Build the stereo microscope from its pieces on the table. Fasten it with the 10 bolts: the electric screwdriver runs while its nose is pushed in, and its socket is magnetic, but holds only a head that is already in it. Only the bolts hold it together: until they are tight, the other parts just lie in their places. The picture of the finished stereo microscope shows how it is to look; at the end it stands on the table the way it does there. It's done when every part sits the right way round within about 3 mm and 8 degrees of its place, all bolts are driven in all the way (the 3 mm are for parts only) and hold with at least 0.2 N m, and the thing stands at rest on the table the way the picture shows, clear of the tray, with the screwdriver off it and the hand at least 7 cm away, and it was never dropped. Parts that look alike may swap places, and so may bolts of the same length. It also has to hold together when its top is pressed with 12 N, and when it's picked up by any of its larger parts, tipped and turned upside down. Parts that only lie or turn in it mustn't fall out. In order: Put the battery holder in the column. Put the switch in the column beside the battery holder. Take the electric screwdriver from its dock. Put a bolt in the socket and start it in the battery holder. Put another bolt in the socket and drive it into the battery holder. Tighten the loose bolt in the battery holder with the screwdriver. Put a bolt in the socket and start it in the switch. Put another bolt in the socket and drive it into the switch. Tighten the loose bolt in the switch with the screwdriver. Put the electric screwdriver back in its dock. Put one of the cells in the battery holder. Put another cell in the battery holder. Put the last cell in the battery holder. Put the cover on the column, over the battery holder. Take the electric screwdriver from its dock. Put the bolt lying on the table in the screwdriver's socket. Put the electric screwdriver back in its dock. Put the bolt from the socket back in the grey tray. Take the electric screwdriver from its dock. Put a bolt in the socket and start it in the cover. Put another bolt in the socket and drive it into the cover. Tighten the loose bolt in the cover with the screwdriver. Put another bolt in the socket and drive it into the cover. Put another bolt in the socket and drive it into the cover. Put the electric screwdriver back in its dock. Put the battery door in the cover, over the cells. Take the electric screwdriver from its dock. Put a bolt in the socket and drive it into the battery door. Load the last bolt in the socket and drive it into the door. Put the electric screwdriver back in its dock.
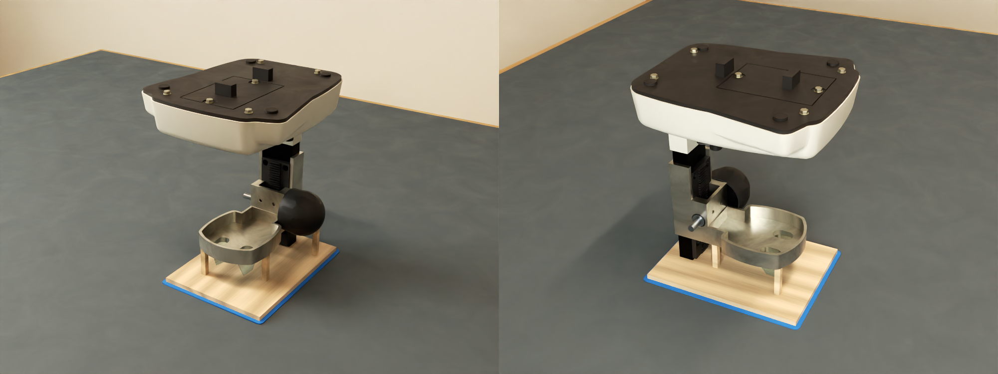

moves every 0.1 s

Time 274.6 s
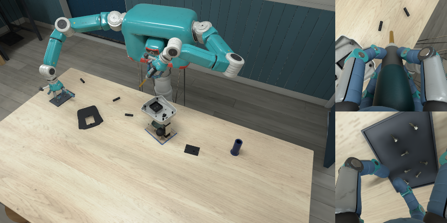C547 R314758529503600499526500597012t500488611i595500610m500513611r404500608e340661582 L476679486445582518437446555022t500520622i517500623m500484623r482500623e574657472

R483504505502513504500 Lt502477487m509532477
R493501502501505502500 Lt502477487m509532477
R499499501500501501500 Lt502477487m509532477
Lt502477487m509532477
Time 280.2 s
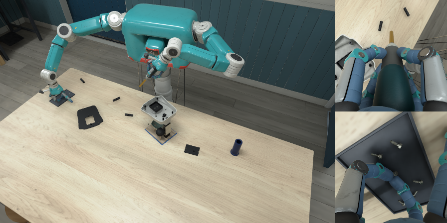C547 R310768531500600500533500594000t500495610i589500615m500506611r411500614e341669578 L476679486445582518437446555022t500520622i517500623m500484623r482500623e574657472

R501493500i499500501r500500499 Lt502477487m509532477
R501486500i498500501m500494496r498500498 Lt502477487m509532477
R504480500499497499500t500504497m500493495r498500499 Lt502477487m509532477
R516475497498489497500i498500501r498500498 Lt502477487m509532477
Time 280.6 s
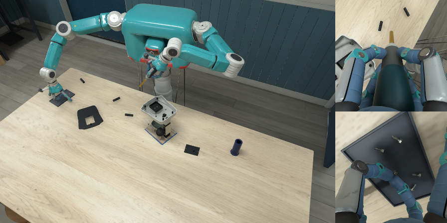C547 R311763531501600500532500595000t500494611i588500615m500506611r412500615e341665580 L476679486445582518437446555022t500520622i517500623m500484623r482500623e574657472

R528472493497480495500t500505496i497500502m500492494r498500499 Lt502477487m509532477
R538474491496472493500t500506496i497500502m500491493r501500500 Lt502477487m509532477
R544479490494467492500i496500503m500490493r504500503 Lt502477487m509532477
R546484488493465492500t500507495i496500502m500489492 Lt502477487m509532477
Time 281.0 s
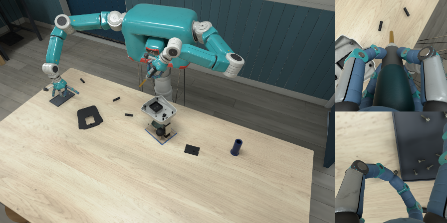C547 R327753527511599496494505600000t500495611i585500617m500506611r412500615e340658585 L476679486445582518437446555022t500520622i517500623m500484623r482500623e574657472

R547487486491464492500i496500502m500488491r505500503 Lt502477487m509532477
R548488486490464492500t500508494m500488490r503500502 Lt502477487m509532477
R549490488489464492500t500508493i497500502m500487489r502500501 Lt502477487m509532477
R550489489487465493500i497500502m500486488r504500502 Lt502477487m509532477
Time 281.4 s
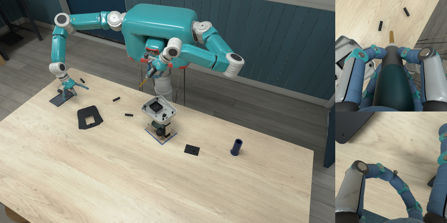C547 R348748521525596492444521580000t500495611i581500619m500506611r416500618e340657586 L476679486445582518437446555022t500520622i517500623m500484623r482500623e574657472

R551488488486465493500t500509492i496500502e500500496 Lt502477487m509532477
R551489487485466494500i496500502r504500502 Lt502477487m509532477
R551490485483466494500r504500502 Lt502477487m509532477
R551490485482467495500r504500502 Lt502477487m509532477
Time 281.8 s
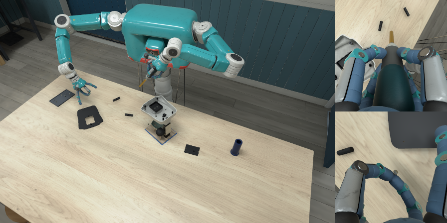C547 R370744515539591487416541536000t500495611i577500621m500506611r420500620e340658584 L476679486445582518437446555022t500520622i517500623m500484623r482500623e574658472

R550488485481467495500r504500502 Lt502477487m509532477
R549487485479468495500i499500500 Lt502477487m509532477
R549488485478469496500 Lt502477487m509532477
R550488486477470497500 Lt502477487m509532477
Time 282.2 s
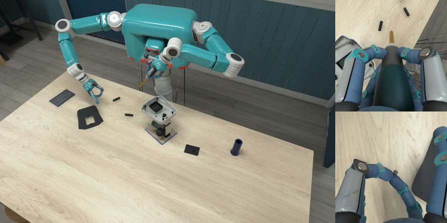C547 R390740509551584483414550486000t500495611i575500622m500506611r424500622e341664579 L476679486445582518437446555022t500520622i517500623m500484623r482500623e574658472

R551488486476471497500e505515483 Lt502477487m509532477
R550488486475471497500 Lt502477487m509532477
R548488487474472497500 Lt502477487m509532477
R547488488473474498500 Lt502477487m509532477
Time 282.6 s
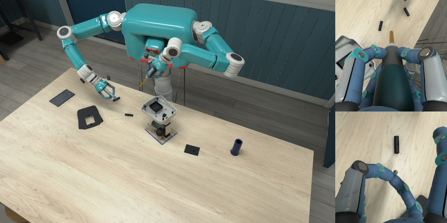C547 R414735502565574479438535430000t500495611i575500622m500506611r424500622e344672571 L476679486445582518437446555022t500520622i517500623m500484623r482500623e574657472

R548487489472475498500 Lt502477487m509532477
R549486489471475498500 Lt502477487m509532477
R546487489471477499500e513518479 Lt502477487m509532477
R539489491475482499500 Lt502477487m509532477
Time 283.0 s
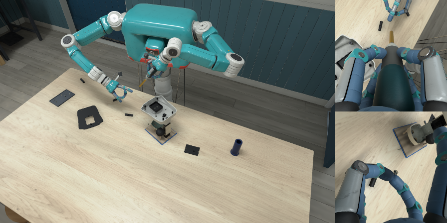C547 R435730497575562476470500405000t500495611i575500622m500506611r424500622e349681563 L476679486445582518437446555022t500520622i517500623m500484623r482500623e574657472

R530492493482487500500 Lt502477487m509532477
R517495497490493500500 Lt502477487m509532477
Lt502477487m509532477
Lt502477487m509532477
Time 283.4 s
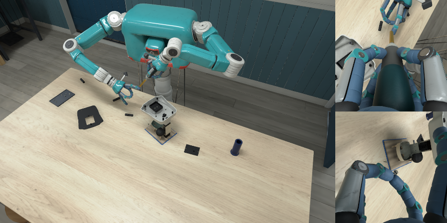C547 R444728495578557475482483403000t500495611i575500622m500506611r424500622e352684559 L476679486445582518437446555022t500520622i517500623m500484623r482500623e574657472

Lt502477487m509532477
Lt502477487m509532477
Rm500485486 L500498501t502477487m509532477
Rt500513488m500480480 L496504503t502477487m509532477
L491511505t502477487m509532477
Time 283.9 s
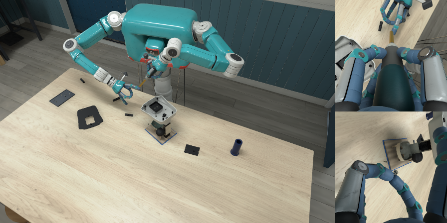C547 R443728495578557475481483403000t500495611i575500622m500506611r424500622e352684559 L475679486445582518437446555022t500520622i517500623m500484623r482500623e573658472

Rt500514487m500479479 L486520507t502477487m509532477
L482527507t502477487m509532477
L482527506t502477487m509532477
L485521505t502477487i469500478m509532477
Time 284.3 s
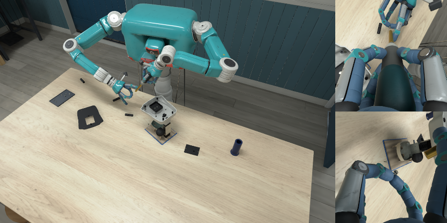C547 R443728495578558475482483403000t500495611i575500622m500506611r424500622e352684559 L468691488445582518437446555022t500520622i517500623m500484623r482500623e567664471

L489514504t502477487m509532477
L493507504t502477487i468500477m509532477
L497501503t502477487m509532477
Lt502477487m509532477
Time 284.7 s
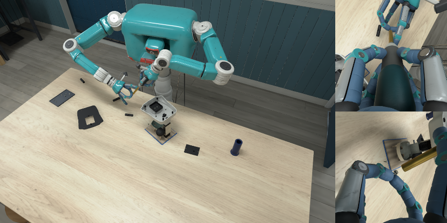C547 R443728495578557475482483403000t500495611i575500622m500506611r424500622e352684559 L464696489445582517437446555022t500520622i517500623m500484623r482500623e564667471

L501498501t502477487m509532477
Lt502477487i469500478m509532477
Lt502477487m509532477
Lt502477487m509532477
Lt502477487i468500477m509532477
Lt502477487m509532477
Lt502477487m509532477
Lt502477487m509532477
Lt502477487m509532477
Lt502477487m509532477
Lt502477487i469500478m509532477
Lt502477487m509532477
Lt502477487m509532477
Lt502477487i468500477m509532477
Lt502477487m509532477
L500498501t502477487m509532477
L499499501t502477487m509532477
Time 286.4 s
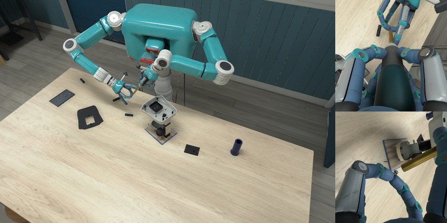C547 R443728495578557475482483403000t500495611i575500622m500506611r424500622e352684559 L464696489445582517437446555022t500520622i517500623m500484623r482500623e564667471

Rt500514488 L498501501t502477487m509532477
L498502500t502477487m509532477
L498502500t502477487m509532477
Rm500478478 L499501500t502477487m509532477
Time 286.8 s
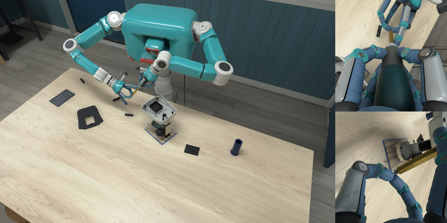C547 R443728495578557475481483403000t500495611i575500622m500506611r424500622e352684559 L463697489445582518437446555022t500520622i517500623m500484623r482500623e563668471

L499499501t502477487m509532477
L499499501t502477487m509532477
Lt502477487m509532477
L500499502502498500500t502477487m509532477
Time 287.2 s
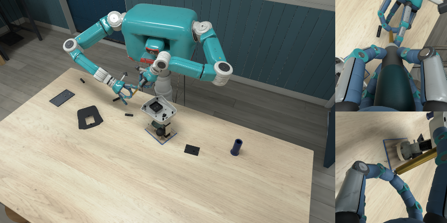C547 R443728495578558475481483403000t500495611i575500622m500506611r424500622e352684559 L463698489445582518437446555022t500520622i517500622m500484623r482500623e563669471

L500499503505493499500t502477487m509532477
L501498503513480497500t502477487i469500478m509532477
L501498504521468495500t502477487m509532477
L501499504525463494500t502477487m509532477
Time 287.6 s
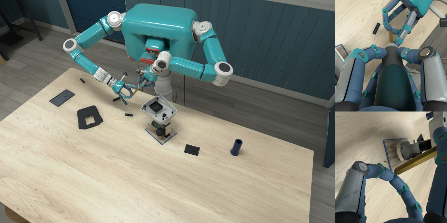C547 R443728495578557475481483403000t500495611i575500622m500506612r424500622e352684559 L463698489444581517426442533022t500520622i517500622m500484623r482500623e563670471

L501499504525462493500t502477487m509532477
L500498504526462493500t502477487m509532477
L500498504525463494500t502477487m509532477
Rm500478477 L500498503523466495500t502477487i470500479m509532477
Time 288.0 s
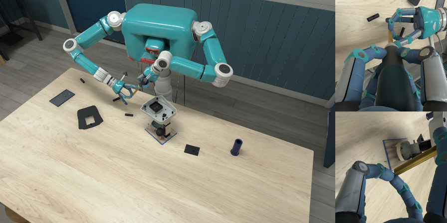C547 R443728495578557475482483403000t500495611i575500622m500506612r424500622e352684559 L463699490443581515422452458022t500520622i517500622m500484623r482500623e564672472

L499498502520471496500t502477487m509532477
Rm500478476 L499498502512483497500t502477487m509532477
Lt502477487m509532477
Lt502477487m509532477
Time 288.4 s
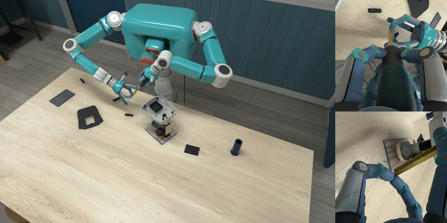C547 R443728495578558475482483403000t500496611i575500622m500506612r424500622e352684559 L463699491442580514436466431022t500520622i517500622m500484623r482500623e563673472

Lt502477487m509532477
Lt502477487m509532477
Rt500513488 Lt502477487m509532477
Lt502477487m509532477
Lt502477487m509532477
Lt502477487m509532477
Lt502477487m509532477
Lt502477487m509532477
Lt502477487m509532477
Lt502477487m509532477
Lt502477487m509532477
Lt502477487m509532477
Lt502477487m509532477
Lt502477487m509532477
Lt502477487m509532477
Rm500478475 Lt502477487m509532477
Rt500509493m500484485 Lt502477487m509532477
Rt500502498m500496497 Lt502477487m509532477
Rt500499500m500501500 Lt502477487m509532477
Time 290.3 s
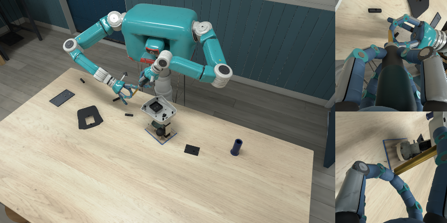C547 R443728495578557475482483403000t500495611i575500622m500506612r424500622e352684559 L463699491442581514436466431022t500520622i517500622m500484623r482500623e563673472

Rt500497500m500503500 Lt502477487m509532477
Rt500496500m500504500 Lt502477487m509532477
Rt500494500i503500499m500506500r497500499 Lt502477487i469501479m509532477
Rt500494500i513500493m500505500r489500494 Lt502477487m509532477
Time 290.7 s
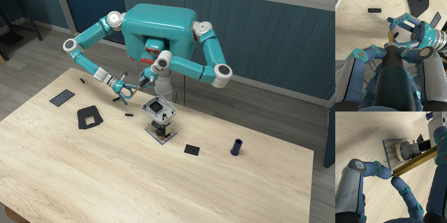C547 R443728495578557475482483403007t500490611i577500621m500510612r422500621e352684559 L463699491442580514436466431022t500520622i517500622m500484623r482500623e563673472

Rt500496500i512500494r488500493 Lt502477487m509532477
Ri515500490m500502500r489500493 Lt502477487m509532477
Ri513500490r490500493 Lt502477487m509532477
Ri509500493r491500493 L501497500t502477487i469501478m509532477
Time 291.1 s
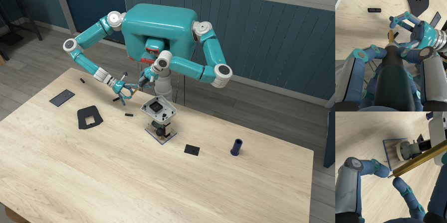C547 R443728495578558475481483403012t500487611i591500613m500513612r410500614e352684559 L463699491442580514436466431022t500520622i517500622m500484623r482500623e563673472

R499498501i505500496 L502496501t502477487m509532477
R497496502i504500497 L504492500t502477487m509532477
R491492504r498500498 L508485497t502477487m509532477
R484490507504503500500i501500499 L512477492497504499500t502477487m509532477
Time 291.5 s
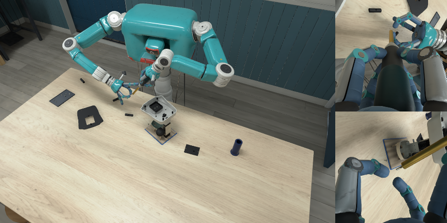C547 R441726496578558475481484403012t500487611i597500608m500513612r406500610e351683560 L465695490442580514435466432022t500520622i517500622m500484623r482500623e565671472

R473494511514510500500r497500497 L516469484491512496500t502477487m509532477
R464499514524517499500 L518465476485520492500t502477487m509532477
R457505515530524499500 L518464470482527490500t502477487m509532477
R454508516534528499500 L519467467481532488500t502477487m509532477
